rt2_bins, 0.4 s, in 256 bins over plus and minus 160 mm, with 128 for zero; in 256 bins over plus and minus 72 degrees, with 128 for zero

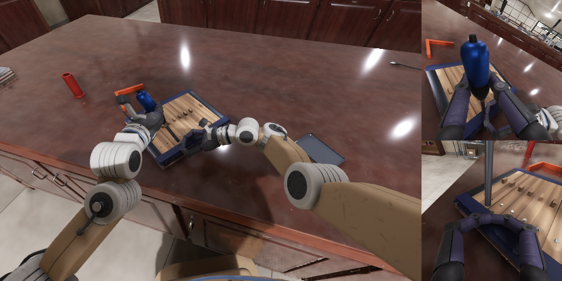R 520 34 30, 24 88 -41, 96 -27 0, 0, tips 0 -6 129, 0 4 130. L 540 71 190, 93 -26 -25, -13 -89 44, 10, tips 0 -11 149, 0 -37 157. Base. Head -8 50. Camera 104 -11 538, 63 -9 -77, -14 -99 0

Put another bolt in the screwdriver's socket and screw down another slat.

0 128 128 128 128 128 128 255 128 128 128 128 128 128 130 133 137 128 128 128 254 128 128 128 128 128 129 128 128 128 128 128
